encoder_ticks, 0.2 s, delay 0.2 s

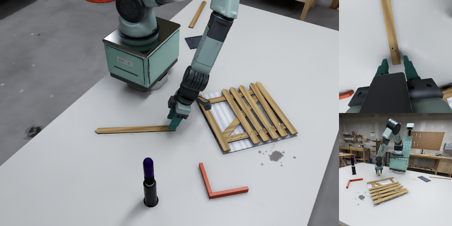R joints -7 59 -32 129 48 17 83, 255 -201 41, -29 -19 -94, -57 82 1, 44. Camera 681 -920 958, -36 59 -72, 85 52 0
1970,2720,1686,3511,2591,2237,2995,44

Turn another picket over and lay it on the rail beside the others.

1989,2746,1712,3494,2605,2217,2991,44
